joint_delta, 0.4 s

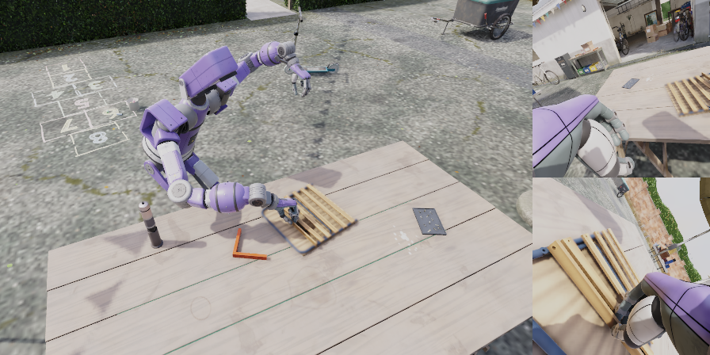R joints 91 39 -54 78 76 -50 -52, 677 -160 37, 42 -6 -91, 34 94 9, 0, tips 16 41 123, 23 57 125, 7 56 125, -10 43 56. L joints 97 101 -34 111 109 -72 16, 430 390 312, 7 -23 -97, -99 8 -9, 24, tips 15 -27 124, 24 -66 125, 7 -67 125, -10 -40 66. Torso joints 311. Base. Camera 1068 -1018 1063, -39 66 -64, 86 50 -1

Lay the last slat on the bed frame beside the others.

R502501500507492497515501t501513495i499492497m499494498r500500500 L500500500500500500500499t500500500r500500500
